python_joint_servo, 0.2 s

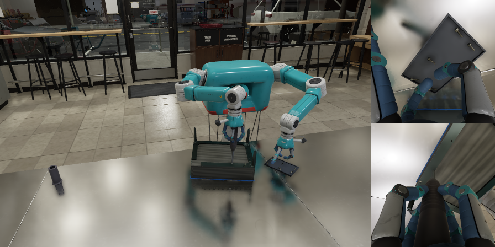R joints 88 43 -65 71 92 -98 -107, 562 -196 226, -1 2 -100, -88 47 2, 25, tips 0 -19 122, 19 0 122, 0 20 122, -19 0 122. L joints 88 31 -94 76 -84 69 92, 513 103 48, 0 0 -100, 86 50 0, 8, tips 0 11 111, 96 0 108, 0 -10 111, -96 0 109. Torso joints 401. Base. Camera 1484 -544 793, -89 12 -45, 15 99 -3
right.servo_j([1.536, 0.752, -1.142, 1.231, 1.608, -1.702, -1.860])
right.gripper.move(0.025)
right.move_thumb(0.000, -0.019, 0.122)
right.move_index(0.019, 0.000, 0.122)
right.move_middle(0.000, 0.020, 0.122)
right.move_ring(-0.019, 0.000, 0.122)
left.servo_j([1.536, 0.540, -1.649, 1.329, -1.472, 1.197, 1.597])
left.gripper.move(0.008)
left.move_thumb(0.000, 0.011, 0.111)
left.move_index(0.096, 0.000, 0.108)
left.move_middle(0.000, -0.010, 0.111)
left.move_ring(-0.096, 0.000, 0.109)
torso.move(0.401)
base.move(0.000, 0.000, 0.000)

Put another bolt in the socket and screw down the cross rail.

right.servo_j([1.531, 0.750, -1.143, 1.230, 1.607, -1.700, -1.862])
right.gripper.move(0.010)
right.move_thumb(0.001, 0.006, 0.107)
right.move_index(-0.015, 0.003, 0.098)
right.move_middle(0.003, -0.017, 0.094)
right.move_ring(0.013, 0.003, 0.100)
left.servo_j([1.537, 0.539, -1.649, 1.327, -1.471, 1.198, 1.596])
left.gripper.move(0.007)
left.move_index(0.097, 0.000, 0.108)
left.move_middle(0.000, -0.011, 0.111)
